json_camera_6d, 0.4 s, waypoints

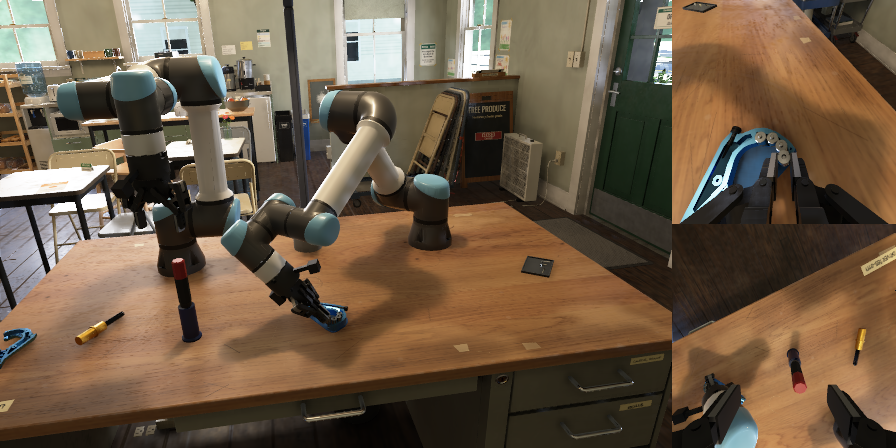R -359 0 941, 5 93 36, -96 -6 29, 85. L -40 217 1126, 70 68 21, -11 39 -91, 13. Camera 659, -4 -93 -37
{"right": {"position": [-0.359, 0.000, 0.941], "rotation": [-0.289, 0.356, -0.889, -0.956, -0.062, 0.286], "gripper": 0.085}, "left": {"position": [-0.040, 0.217, 1.126], "rotation": [0.704, -0.620, -0.347, -0.109, 0.389, -0.915], "gripper": 0.013}}

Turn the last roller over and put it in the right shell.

{"right": {"position": [-0.360, 0.000, 0.941], "rotation": [-0.289, 0.356, -0.889, -0.956, -0.062, 0.286], "gripper": 0.085}, "left": {"position": [-0.039, 0.225, 1.129], "rotation": [0.704, -0.620, -0.347, -0.109, 0.388, -0.915], "gripper": 0.000}}
